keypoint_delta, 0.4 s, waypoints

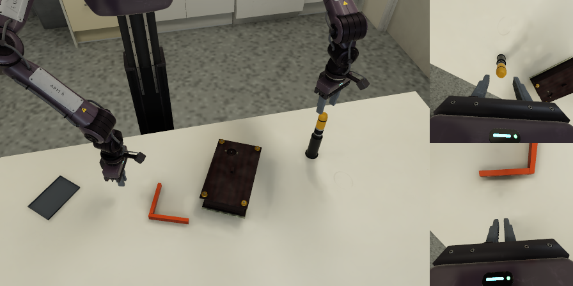R -311 1017 689, -1 100 0, -11 0 -99, 11. L 352 848 860, 0 100 -1, -78 0 -63, 52. Base. Camera 1100, -1 77 64, 100 1 0

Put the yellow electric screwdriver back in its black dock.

done
